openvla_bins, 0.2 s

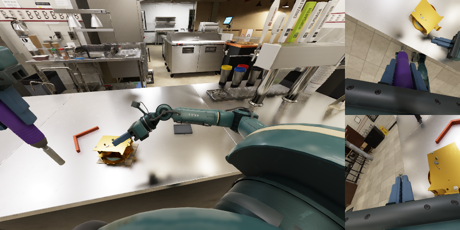R -208 101 431, -85 53 -6, -16 -15 98, 3. L -309 10 225, 0 79 61, 91 -25 33, 30. Base. Head -34 38. Camera 525, 0 -79 -62

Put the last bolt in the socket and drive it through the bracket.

103 142 109 148 97 150 1 128 128 128 128 128 128 34 128 128 128 128 128
